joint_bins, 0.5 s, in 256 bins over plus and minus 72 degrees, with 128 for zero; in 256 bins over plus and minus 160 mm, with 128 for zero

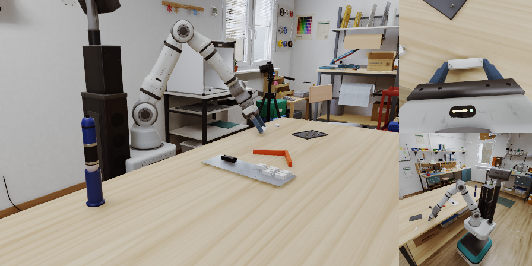R joints 39 21 119 -61 19 84, 448 -401 792, 20 -53 -83, -93 -36 0, 81. Torso joints 306. Base. Camera -865 -1097 1147, 74 62 -25, 64 -77 0

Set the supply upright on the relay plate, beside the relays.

135 136 104 209 161 45 171 128 128 128 128
